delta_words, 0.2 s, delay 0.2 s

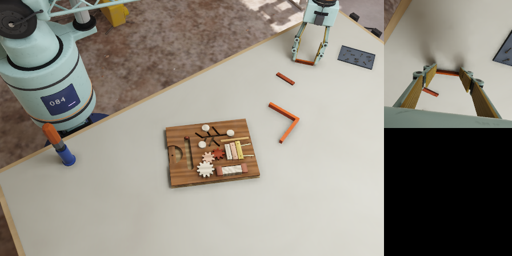R 484 1072 1079, -7 97 -24, 96 -1 -29, 78. Base. Camera 1103, -1 83 55, 100 1 0

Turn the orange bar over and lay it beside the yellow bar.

R left 3 up 30 near 14 tipaway 3 cw 2 tipright 3 close 10 B500500500
